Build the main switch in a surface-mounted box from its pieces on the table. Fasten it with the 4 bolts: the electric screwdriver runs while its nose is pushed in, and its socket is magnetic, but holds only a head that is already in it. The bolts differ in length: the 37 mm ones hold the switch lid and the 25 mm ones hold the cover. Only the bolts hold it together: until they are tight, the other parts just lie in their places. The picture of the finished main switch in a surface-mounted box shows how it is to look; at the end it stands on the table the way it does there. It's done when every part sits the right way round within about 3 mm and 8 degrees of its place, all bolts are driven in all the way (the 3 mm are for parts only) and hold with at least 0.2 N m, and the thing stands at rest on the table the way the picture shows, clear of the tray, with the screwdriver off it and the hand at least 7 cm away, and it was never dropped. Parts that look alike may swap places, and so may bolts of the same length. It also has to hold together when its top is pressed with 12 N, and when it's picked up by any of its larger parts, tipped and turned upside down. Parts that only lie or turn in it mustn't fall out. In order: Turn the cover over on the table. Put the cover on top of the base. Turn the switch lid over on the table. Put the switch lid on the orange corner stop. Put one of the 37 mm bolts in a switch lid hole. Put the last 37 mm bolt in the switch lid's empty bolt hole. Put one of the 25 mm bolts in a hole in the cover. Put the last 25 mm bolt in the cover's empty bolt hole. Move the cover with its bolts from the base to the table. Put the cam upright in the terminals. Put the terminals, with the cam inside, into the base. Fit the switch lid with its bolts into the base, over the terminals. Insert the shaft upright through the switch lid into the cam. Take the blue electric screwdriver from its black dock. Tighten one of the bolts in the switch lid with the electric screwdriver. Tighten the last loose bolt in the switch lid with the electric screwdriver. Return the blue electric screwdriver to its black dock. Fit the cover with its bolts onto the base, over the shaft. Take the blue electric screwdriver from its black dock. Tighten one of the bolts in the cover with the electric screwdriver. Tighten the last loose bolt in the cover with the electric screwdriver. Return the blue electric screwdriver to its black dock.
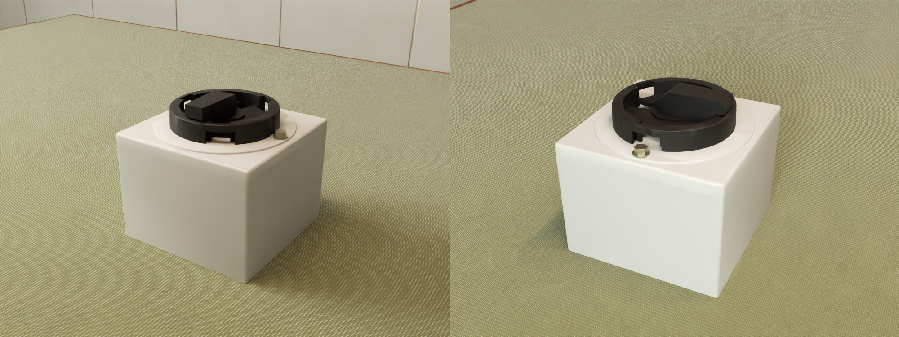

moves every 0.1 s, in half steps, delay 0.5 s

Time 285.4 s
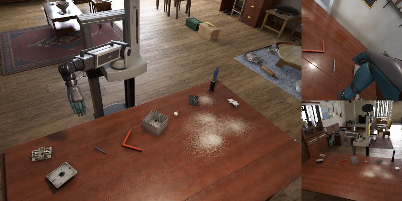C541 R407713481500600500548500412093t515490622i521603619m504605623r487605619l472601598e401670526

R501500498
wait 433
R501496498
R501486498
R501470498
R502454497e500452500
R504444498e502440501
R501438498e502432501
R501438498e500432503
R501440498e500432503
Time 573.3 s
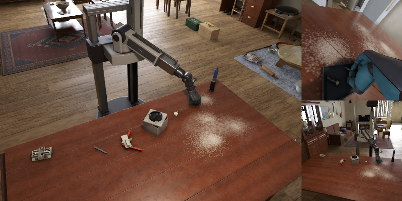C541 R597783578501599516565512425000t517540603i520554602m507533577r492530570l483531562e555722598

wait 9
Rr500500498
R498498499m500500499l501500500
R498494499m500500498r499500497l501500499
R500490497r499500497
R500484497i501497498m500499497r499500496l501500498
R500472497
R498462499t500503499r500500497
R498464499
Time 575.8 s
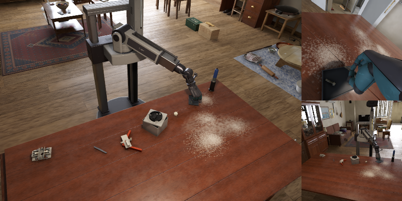C541 R597773578501599516565512425000t518541604i520554603m507532574r492529567l483531560e554713598

hold
hold
Rm500501501
hold
hold
hold
hold
hold
Rt500502499
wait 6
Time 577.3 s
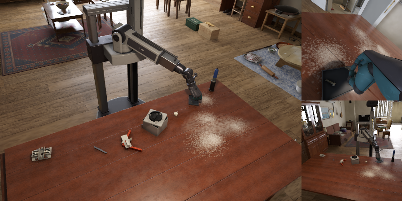C541 R597773578501599516565512425000t518541604i520554603m507533575r492529568l482531561e554714598

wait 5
R500492500
R500482500
R498464499
R500444497
R500424497
R500414497
R498416499
R498424499
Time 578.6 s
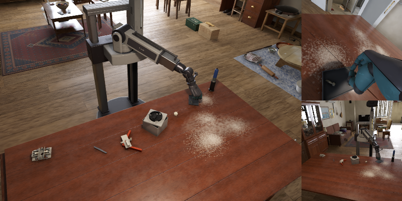C541 R597769578502599516565512425000t518541604i520554603m507533575r492529568l482531561e554710599

R498442499
R500462497
R500480497
Ri500497498
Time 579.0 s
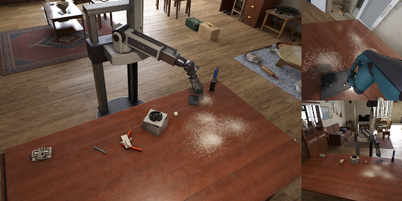C541 R597750578502599516565511425000t518541604i520554603m507533575r492529568l482531561e553696599

hold
hold
hold
hold
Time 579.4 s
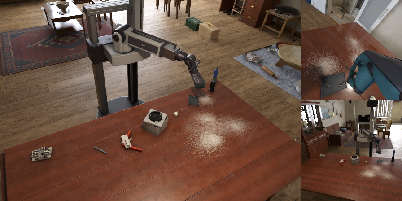C541 R597743578501599516565512425000t518541604i520554603m507533575r492529568l482531561e553689599

B501497500
B503489500
B505478500
B508467500
B510458500
B512451500
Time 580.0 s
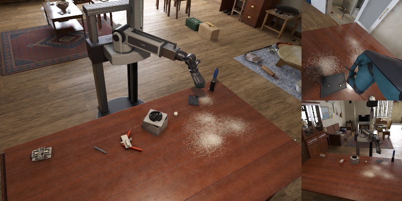C541 R597743578501599516565512425000t518541604i520554603m507533575r492529568l482531561e553689599

B513444500
B515438500
B516434500
B516432500
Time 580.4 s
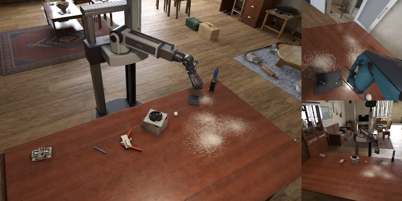C541 R589743570501599516565512425000t518541604i520554603m507533575r492529568l482531561e543689590

B516432500
B516434500
B516438500
B514442500
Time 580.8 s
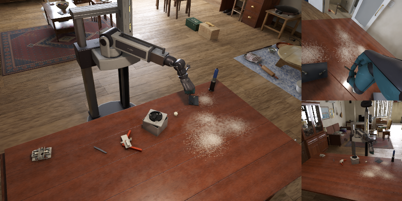C541 R568743551502599516565512425000t518541604i520554603m507533575r492529568l482531561e524689572

B512449500
B510457500
B508468500
B506477500
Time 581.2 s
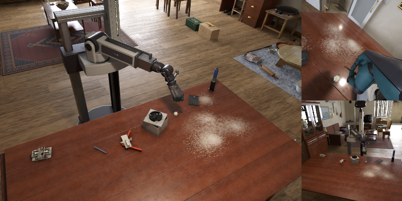C541 R550743534501599516565512425000t518541604i520554603m507533575r492529568l482531561e503689553

B503488500
hold
hold
hold
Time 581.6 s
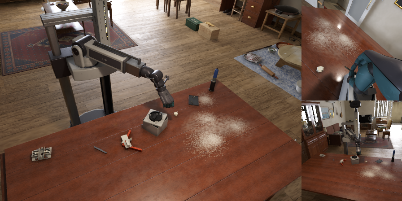C541 R533743519502599517565512425000t518541604i520554603m507533575r492529568l482531561e490689540

hold
hold
hold
hold
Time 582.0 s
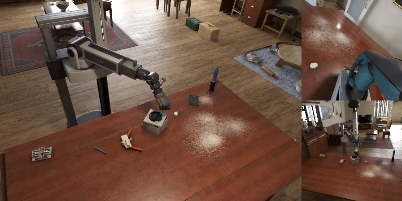C541 R531743517501599516565512425000t518541604i520554603m507533575r492529568l482531561e487689538

hold
hold
hold
hold
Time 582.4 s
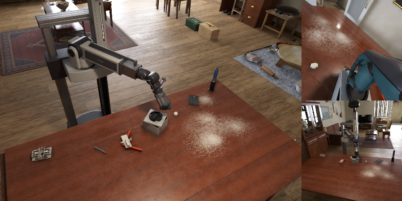C541 R531743517501599516565512425000t518541604i520554603m507533575r492529568l482531561e487689538

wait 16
R499500492503504500500
R496502485506508499500
R494502478508510499500
R492502477508512499500
R493502475510514497500
R494502474510514497500
R494502474511512498500
R494502474511514498500
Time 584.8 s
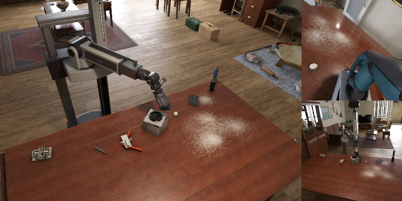C541 R531744515503598519562513423000t518541604i520554603m507533575r492529568l482531561e487689536

R492504474508514499500
R490504476508514499500
R490502476511514498500
R492502474511514498500
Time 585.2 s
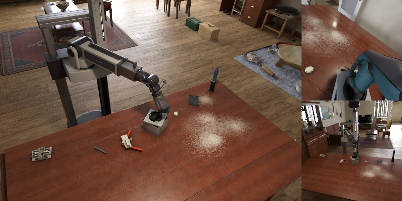C541 R530744511506597525555518418000t518541604i520554603m507533575r492529568l482531561e487689530

R493502475511514498500
R492504477511514498500
R489504477511514498500
R488502479511514498500
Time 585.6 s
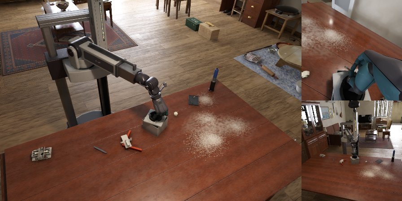C541 R529745506510594531546523415000t518541604i520554603m507533575r492529568l482531561e486689525

R486502478511516498500
R486504478511516498500
R488504479511514498500
R488504479511514498500
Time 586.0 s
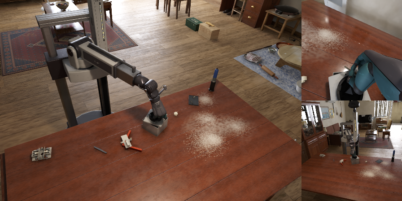C541 R527745501516591539537531412000t518541604i520554603m507533575r492529568l482531561e485690519

R485504479513516499500
R484504481513516499500
R484504481511516498500
R485504479512516497500
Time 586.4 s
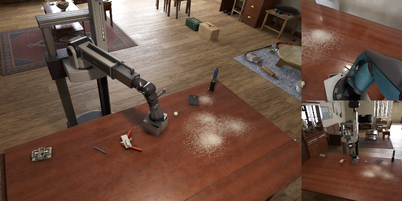C541 R525746497521588543529537412000t518541604i520554603m507533575r492529568l482531561e483690514

R485504479514516498500
R484504481513514499500
R484504481513514499500
R484504481511516498500
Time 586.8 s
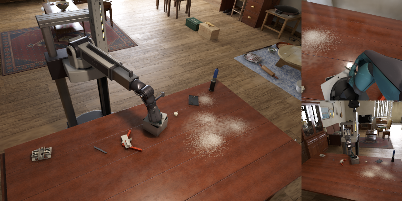C541 R522747494527583548519545412000t518541604i520554603m507533575r492529568l482531561e480691509

R484504481512516497500
R483504483514516498500
R483504483513516499500
R483504483513516499500
